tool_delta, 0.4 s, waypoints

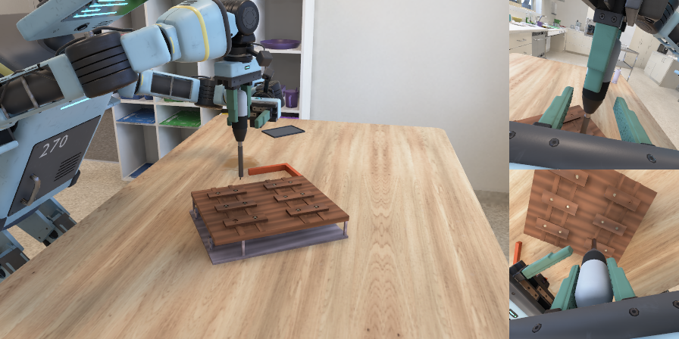R -36 257 963, 0 100 0, -57 0 -82, 36. L -26 283 992, -33 7 -94, -95 0 33, 58. Base. Camera 1286, 0 38 93, 100 1 0

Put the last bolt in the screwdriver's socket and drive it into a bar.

R499500462500500500490 L460501485500500500466 B500500500
